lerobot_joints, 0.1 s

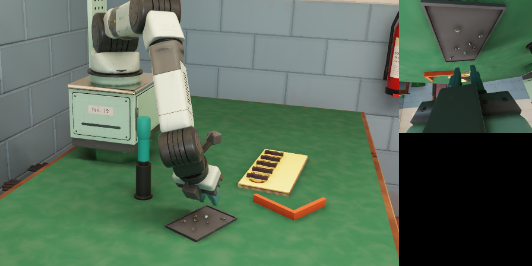R joints 52 70 -4 74 35 71 26, 368 -354 60, 15 65 -75, -97 22 0, 24. Camera 577 -1385 552, -21 93 -31, 97 24 4
{"j1.pos": 52.3, "j2.pos": 70.3, "j3.pos": -3.7, "j4.pos": 74.1, "j5.pos": 35.4, "j6.pos": 70.9, "j7.pos": 25.8, "grip.pos": 26}

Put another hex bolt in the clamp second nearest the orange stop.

{"j1.pos": 56.3, "j2.pos": 77.2, "j3.pos": -4.3, "j4.pos": 61.1, "j5.pos": 34.1, "j6.pos": 79.7, "j7.pos": 27.0, "grip.pos": 26}
